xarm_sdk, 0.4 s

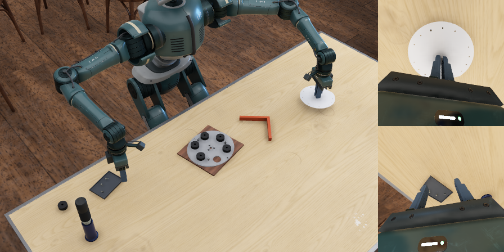R 371 -528 97, 0 0 -100, 93 -37 0, 64. L 535 403 56, 0 0 -100, -91 41 0, 5. Base. Camera 1399 -1004 1432, -56 43 -71, 63 77 -2
right.set_servo_cartesian([370.6, -528.3, 97.3, 179.8, 0.0, 68.4])
right.set_gripper_position(491)
left.set_servo_cartesian([535.1, 403.0, 56.0, -180.0, 0.0, -114.4])
left.set_gripper_position(37)
base.move(0.0, 0.0, 0.0)

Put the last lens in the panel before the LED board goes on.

right.set_servo_cartesian([312.3, -597.5, 93.6, 179.7, -0.2, 54.5])
left.set_servo_cartesian([497.1, 360.0, 90.0, -179.8, 0.2, -98.2])
left.set_gripper_position(0)
base.move(-0.1, -0.2, 0.0)
